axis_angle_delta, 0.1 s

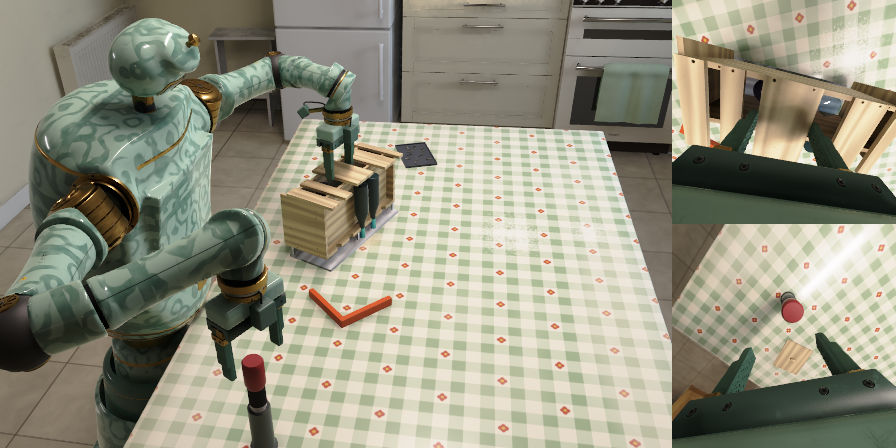R 400 -370 1012, 0 0 -100, 50 87 0, 85. L 390 334 956, 0 0 -100, 39 92 0, 70. Base. Camera 698 -1089 1723, -19 82 -54, 98 20 -4

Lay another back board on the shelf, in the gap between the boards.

right position: 0.0 0.0 0.0
left position: 0.0 -0.1 -0.2; gripper: 6.7
